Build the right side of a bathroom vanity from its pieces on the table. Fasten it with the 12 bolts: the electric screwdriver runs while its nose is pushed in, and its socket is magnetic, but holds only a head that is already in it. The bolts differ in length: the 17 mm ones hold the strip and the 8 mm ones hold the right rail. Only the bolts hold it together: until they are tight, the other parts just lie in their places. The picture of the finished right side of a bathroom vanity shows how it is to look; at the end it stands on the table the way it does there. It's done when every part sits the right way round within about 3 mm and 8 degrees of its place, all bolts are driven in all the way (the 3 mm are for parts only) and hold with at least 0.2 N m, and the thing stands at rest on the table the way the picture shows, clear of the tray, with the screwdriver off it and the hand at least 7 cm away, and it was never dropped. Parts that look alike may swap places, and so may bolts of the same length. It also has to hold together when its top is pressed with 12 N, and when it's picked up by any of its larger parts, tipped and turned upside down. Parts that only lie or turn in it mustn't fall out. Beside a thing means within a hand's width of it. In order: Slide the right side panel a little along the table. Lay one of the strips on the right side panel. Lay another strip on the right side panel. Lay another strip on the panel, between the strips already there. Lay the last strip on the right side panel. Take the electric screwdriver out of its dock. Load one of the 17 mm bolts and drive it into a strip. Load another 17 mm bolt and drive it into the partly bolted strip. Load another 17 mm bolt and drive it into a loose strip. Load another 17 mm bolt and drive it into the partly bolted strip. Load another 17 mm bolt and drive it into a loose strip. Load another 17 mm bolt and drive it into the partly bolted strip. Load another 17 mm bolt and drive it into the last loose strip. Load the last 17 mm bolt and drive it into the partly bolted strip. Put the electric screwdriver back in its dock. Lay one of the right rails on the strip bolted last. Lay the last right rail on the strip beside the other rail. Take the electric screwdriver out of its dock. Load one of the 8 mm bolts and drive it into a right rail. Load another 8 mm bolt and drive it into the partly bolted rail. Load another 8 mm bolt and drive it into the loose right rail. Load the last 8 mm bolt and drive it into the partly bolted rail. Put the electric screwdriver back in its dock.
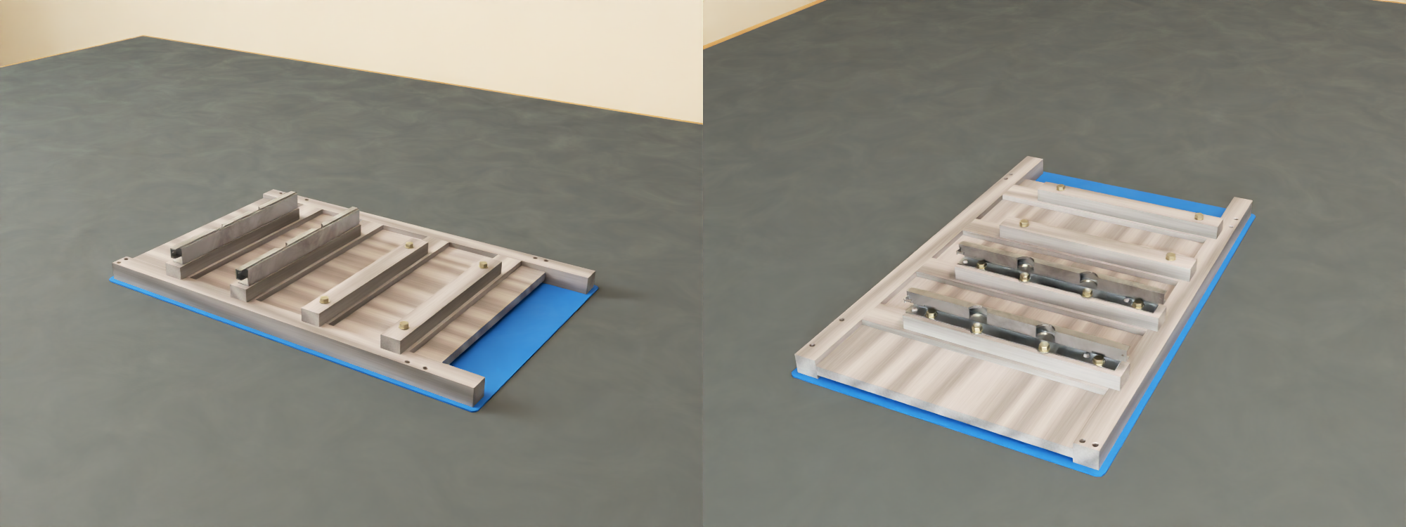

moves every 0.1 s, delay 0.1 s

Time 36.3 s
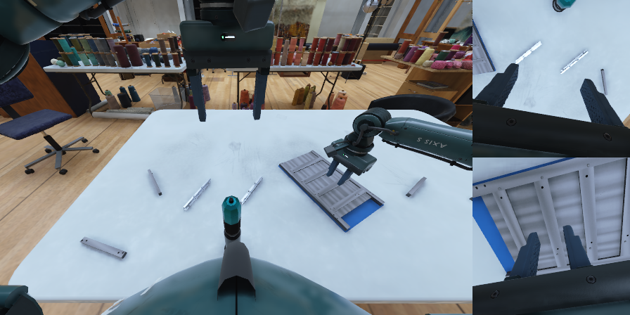C542 R584605337500600500455500589033e623541273 L495537315500600501400500492084e425503300 E500542

L465536520500491500500
L467536520500491500500
L467537520500491500500e473519495
L466537519500491500500
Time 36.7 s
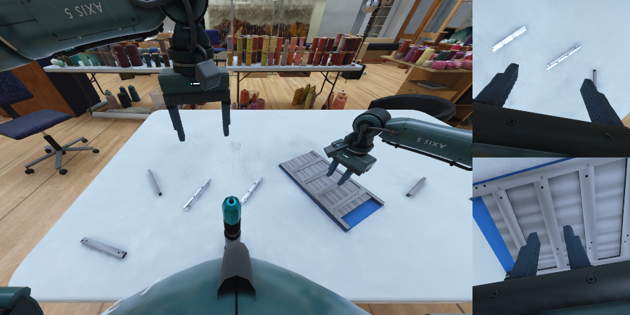C542 R584605337500600500455500589033e623541273 L481552324500600500402500479084e411510299 E500542

L466537519500491500500
L467536519500491500500
L467536519500491500500
L467536519500491500500
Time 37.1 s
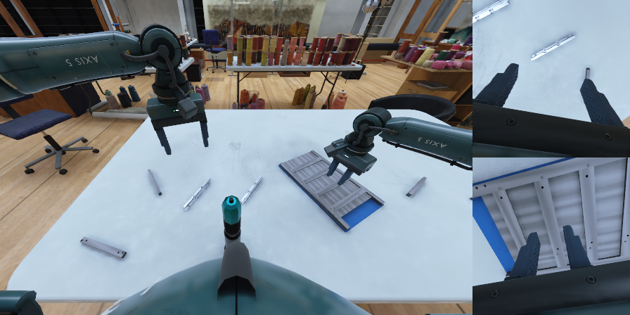C542 R584605337500600500455500589033e623541273 L467568332500600500406500466084e401518296 E500542

L467537519501491500500
L468537518501491501500
L467537518500491501500
L467537519500491500500
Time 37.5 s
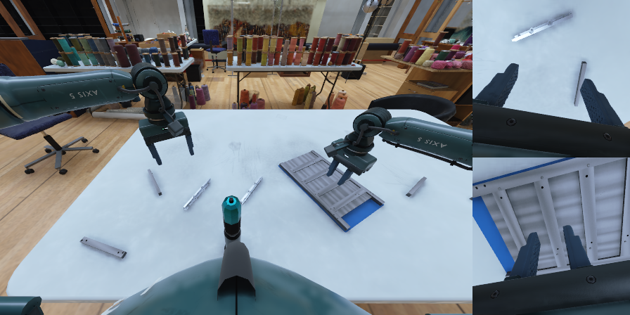C542 R584605337500600500455500589033e623541273 L453583340500600500411500454084e394527294 E500542

L468538519500491500500
L469538518500492500500
L475532515501494500500
L482525510501496500500
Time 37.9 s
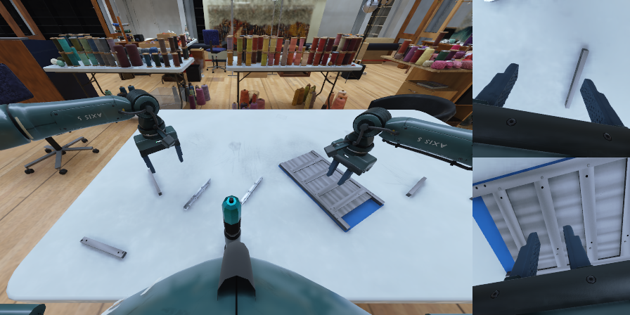C542 R584605337500600500455500589033e623541273 L439599348500600500418500443084e390535292 E500542

L491513505
L498504502500499500500
hold
hold
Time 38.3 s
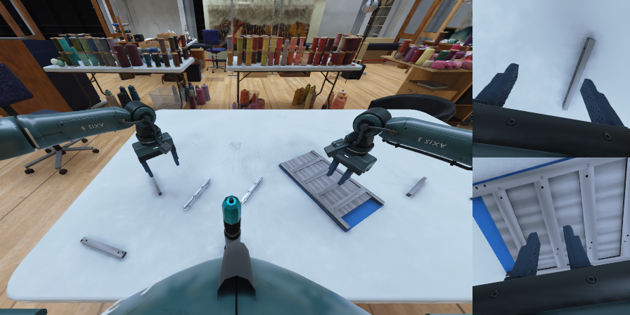C542 R584605337500600500455500589033e623541273 L434606351500600500420500440084e390538292 E500542

L500500500
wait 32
L497501500500500500460
L489502501500500500460
L479505501500500500460
L472510502500500500468
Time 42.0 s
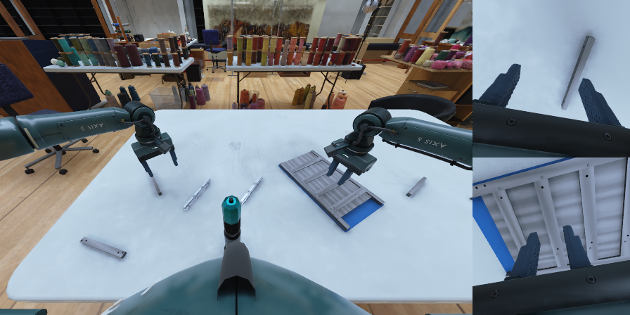C542 R584605337500600500455500589033e623541273 L432607351500600500420500440074e389538291 E500542

L470515503
L472521503
L478524502
L487522501
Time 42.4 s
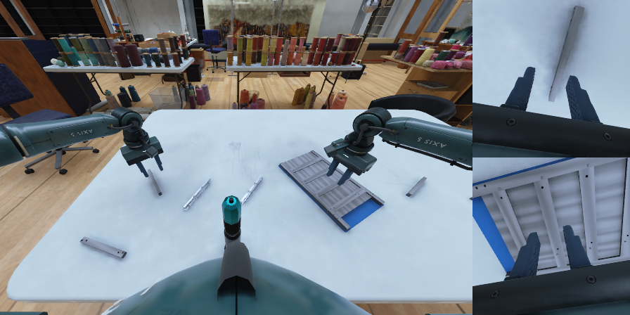C542 R584605337500600500455500589033e623541273 L421612352500600500420500440042e386541288 E500542

L495516501
L499509500
L500504500
hold
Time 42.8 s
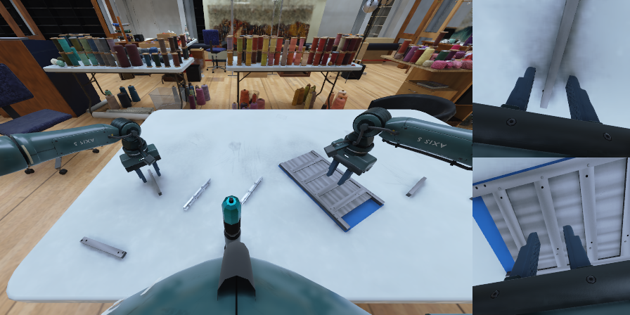C542 R584605337500600500455500589033e623541273 L417620353500600500420500440042e385544288 E500542

hold
hold
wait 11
L500500500500500500460
L500500500500500500460
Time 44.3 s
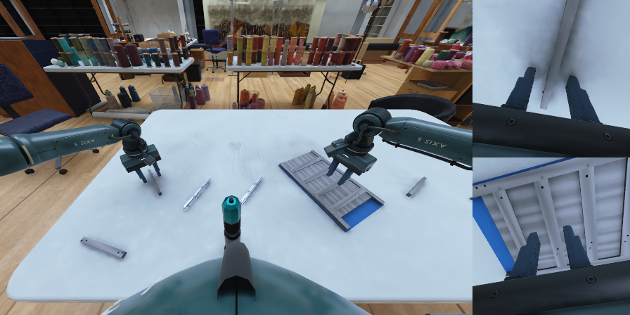C542 R584605337500600500455500589033e623541273 L417620353500600500420500440042e385544288 E500542

L500500500500500500463
hold
hold
hold
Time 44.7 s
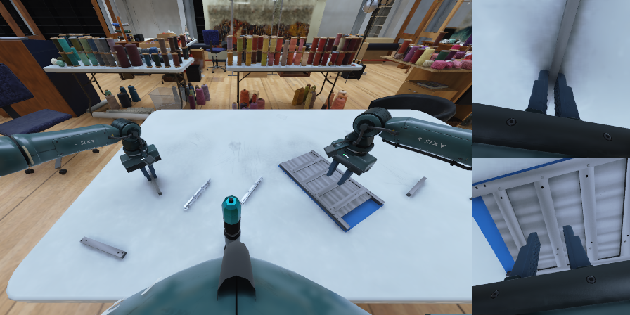C542 R584605337500600500455500589033e623541273 L417620353500600500420500440010e385544288 E500542

hold
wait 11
R500500500500500500504 L501496500
L505484499500501499500
R497495499500499501500 L512471498500502497500
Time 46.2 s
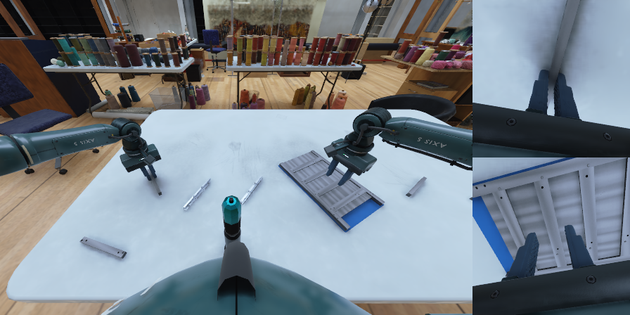C542 R584605337500600500455500589037e623541273 L418619352500600500420500440010e385544288 E500542

R492485498500496503500 L525464495500505493500
R482475497500492506500 L536463493501508490500e499487498
R467470495501486510500 L544468491501510488500
R455469493502481513503 L549472491501511487500
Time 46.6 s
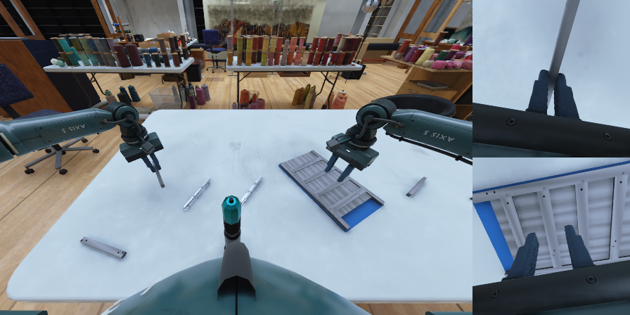C542 R579598336494600500448497585037e623540273 L429604350511599501416510447010e384539287 E500542

R450473492503478515500 L552478490502511486500
R448476492505478516500e496496506 L553481490503511486500
R447478492506478517494 L553483489503512485500
R446479493507478517500 L554484490504512485500
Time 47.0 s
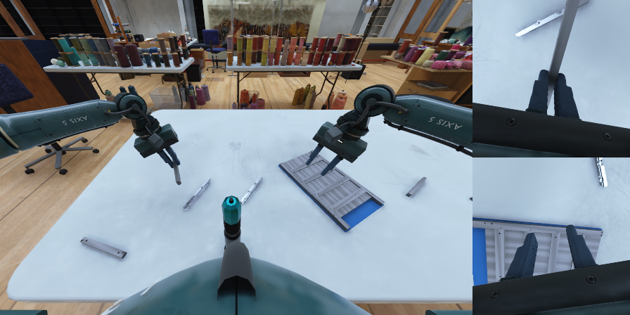C542 R557587333472596501427478564040e622538275 L451595346530595501412528462010e386538288 E500542

R446482492508479517500 L554486490505511485500
R445484492510479517500 L555487490505511485500e510504509
R444485492512480517500e491505513 L555488490506511485500
R444486492512481517500 L555489490507510485500
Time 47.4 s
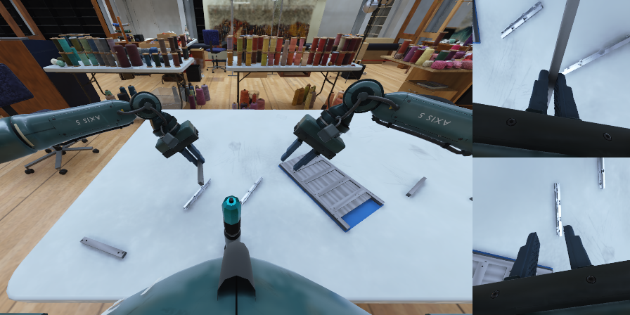C542 R534579330449586501419452534034e619540280 L475589341550587500415549480010e389540292 E500542

R444489493513482516500 L554490490507510484500
R448494494512485514500 L549492491507509486500
R459500496509490510500 L540494493506507488500
R473503498506494506500 L527496495504505492500
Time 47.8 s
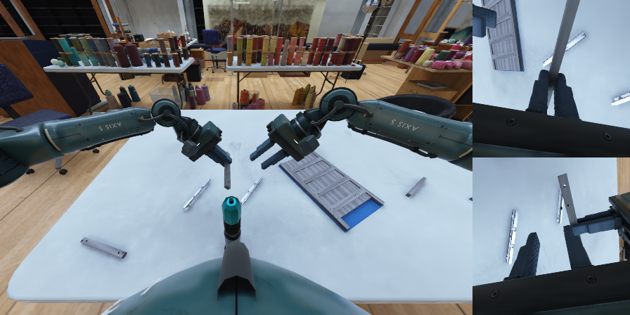C542 R512575327432574501427432506034e613544287 L496585337567575500426567497010e395544297 E500542

R487503499 L513498497502502496500
hold
hold
hold
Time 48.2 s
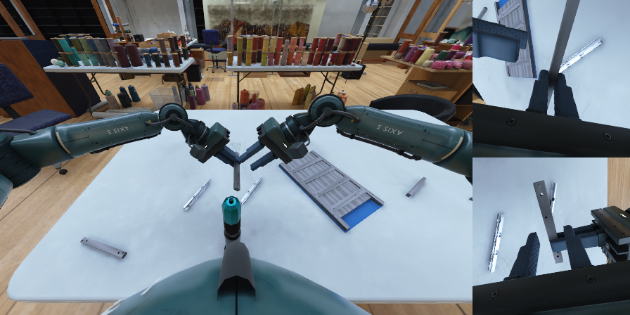C542 R507576327430571501429430500034e610546289 L501584336571571500429571501010e398547298 E500542

hold
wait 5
R499502500500500500494
R495506500e498499502
R491511499
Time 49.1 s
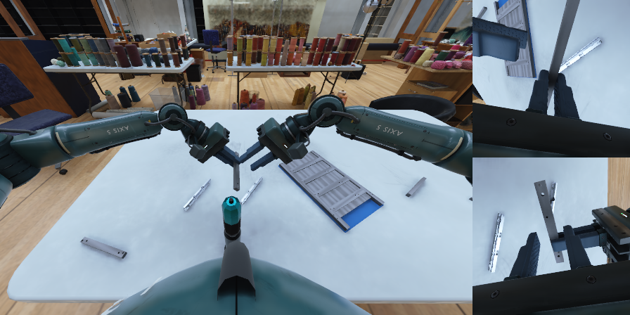C542 R506577327430571501429430501029e610546289 L501584336571571500429571500009e397547298 E500542

R487514499
R486516499500500499500
R488513500
R492508500
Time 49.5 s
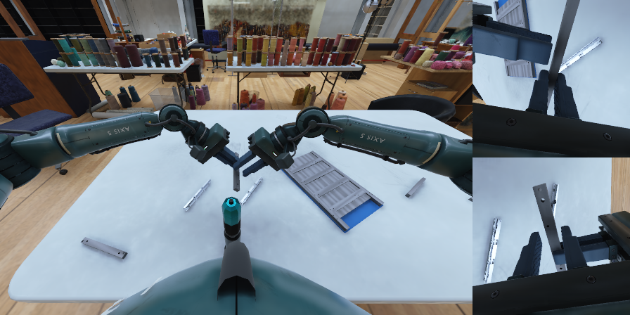C542 R501583327430572501428430500028e607548292 L501585336571571500429571500009e397547298 E500542

hold
R499501500
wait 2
R500500500500500500473
hold
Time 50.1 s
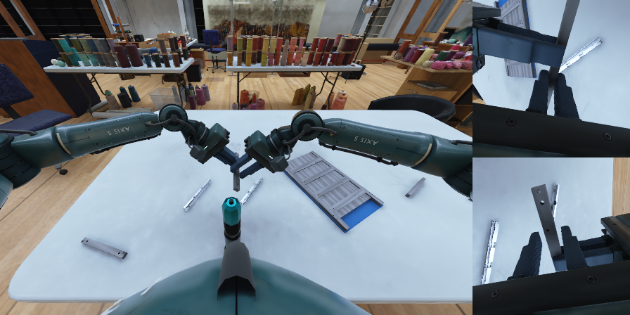C542 R500585327430572501428430500028e606549293 L501585336571571500429571500009e397547298 E500542

hold
hold
hold
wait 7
L500500500500500500525
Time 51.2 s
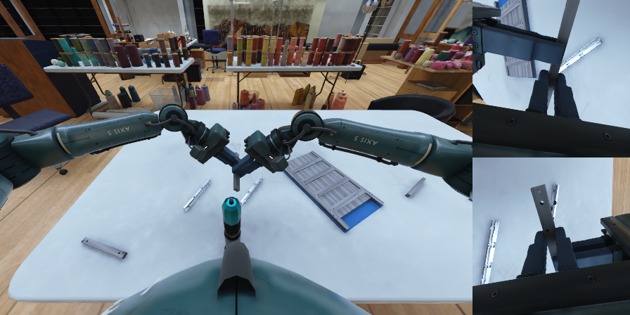C542 R500585327430572501428430500014e606549293 L501585336571571500429571500009e398547298 E500542

hold
hold
hold
hold
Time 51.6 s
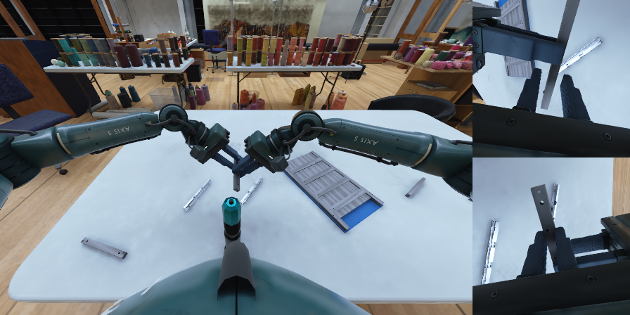C542 R500585327430572501428430500014e606549293 L501585336571571500429571500032e398547298 E500542

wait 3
L499499500
L497496500
L493493500
L489489500
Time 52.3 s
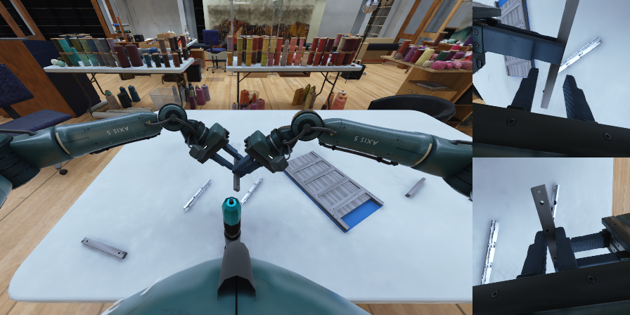C542 R500585327430572501428430500014e606549293 L501584336571571500429571500034e397547298 E500542

L487486500
L486485500
L489489499
hold
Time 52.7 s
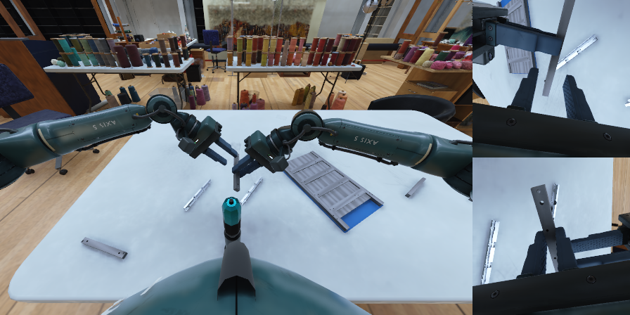C542 R500585327430572501428430500014e606549293 L496579336571571500429571500034e394545295 E500542

L499499500
hold
hold
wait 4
R505500502495506499500
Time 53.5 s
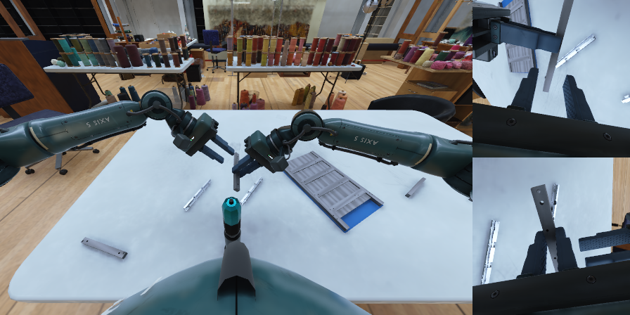C542 R500585327430572501428430500014e606549293 L494578336571571500429571500034e393544295 E500542

R513500506487514497500
R521501511479523494500
R528503514473531492500
R531504515471536492500
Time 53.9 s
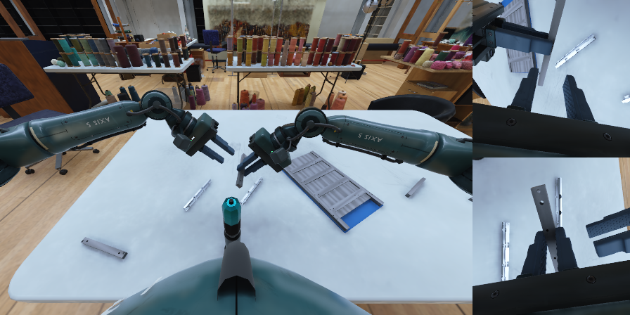C542 R505585329434575501428436526014e607547292 L494578336571571500429571500034e393544295 E500542

R533505516472538492500
R533506515472539491500e505487496
R533505516473540491500
R532506516474541492500
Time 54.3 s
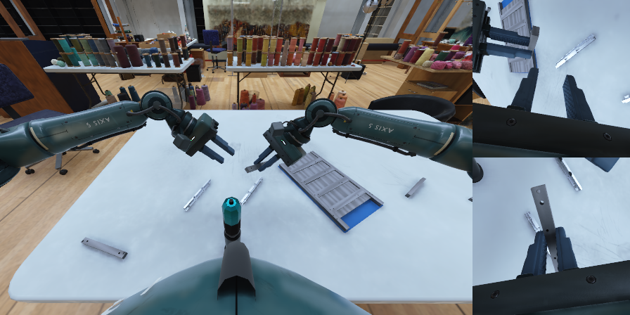C542 R518588335444583501452466581014e610543290 L494578336571571500429571500034e393545295 E500542

R532507516476542492500
R532506516477542491500
R532506516478543491500e500488500
R531506515480544491500 Le500502500
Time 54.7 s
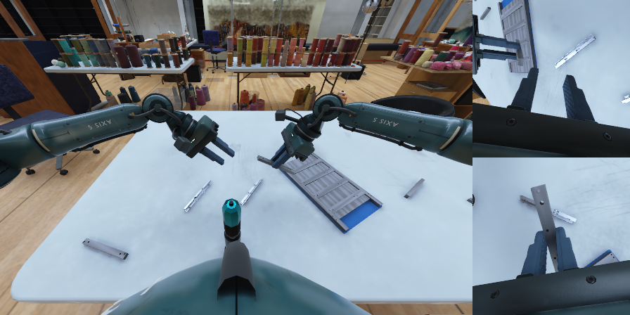C542 R532591342455589500507503600014e611540289 L494579336571571500429571500034e393545295 E500542

R531506515482544491500e499490500
R532507515483544491500
R532504516484545492500
R532507515486546491500
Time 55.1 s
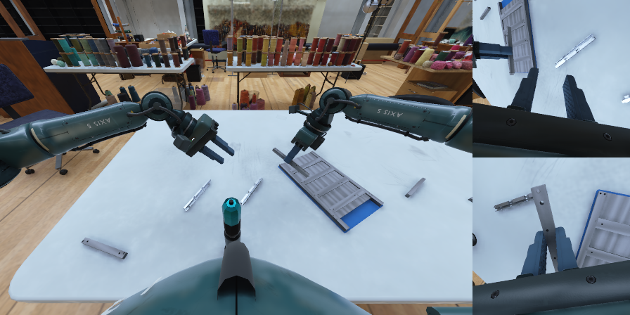C542 R545592348466594500566524571014e610535289 L494578336571571500429571500034e393545295 E500542

R532507515487547491500
R532507515489547491500
R533508515490547491500e495493503
R533508515492547491500
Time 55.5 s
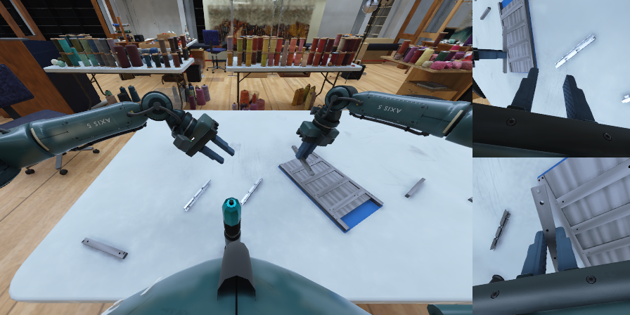C542 R561596355480598500598520499014e608533291 L494578336571571500429571500034e393545295 E500542

R532508516494547491500
R532509516495547491500
R532510515496547492500
R528511513498542493500
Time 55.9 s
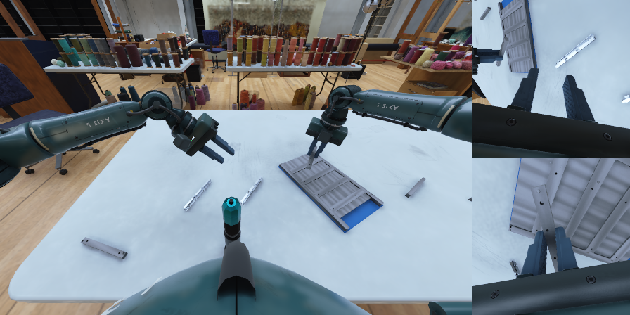C542 R573599361491600500581508442014e606532293 L494578336571571500429571500034e393545295 E500542

R521511509499531494500
R512509506500519496500
R505504503
hold
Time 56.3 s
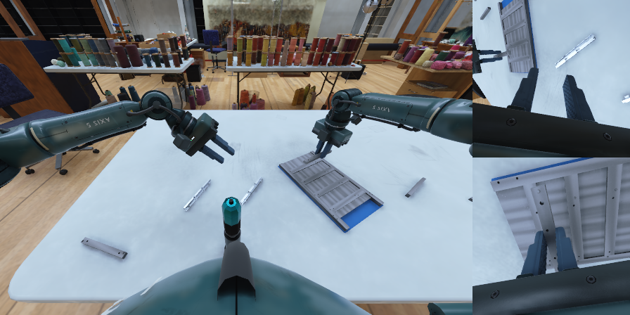C542 R582603365499600500546500411014e604533295 L494578336571571500429571500034e393545295 E500542

hold
hold
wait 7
R497502500
R491504500
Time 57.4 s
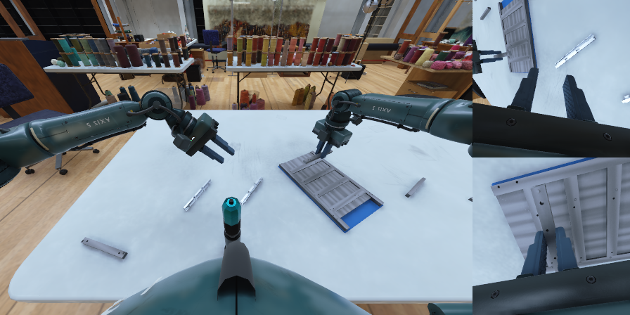C542 R582603365500600500545501411014e604533295 L494578336571571500429571500034e393545295 E500542

R485508501
R481513502
R481518502
R485521501e490506507
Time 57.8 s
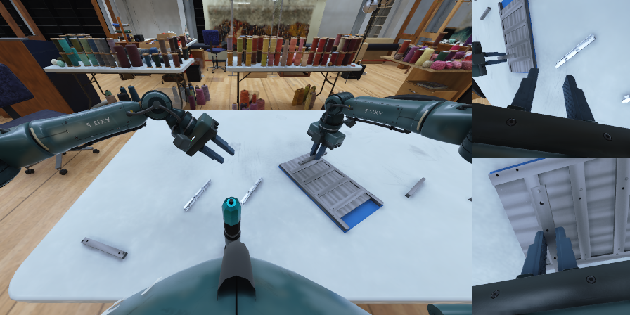C542 R577606366500600500545500411014e601534297 L494578336571571500429571500034e393545295 E500542

R490520501 Le500498500
R495517501
R499511500
hold
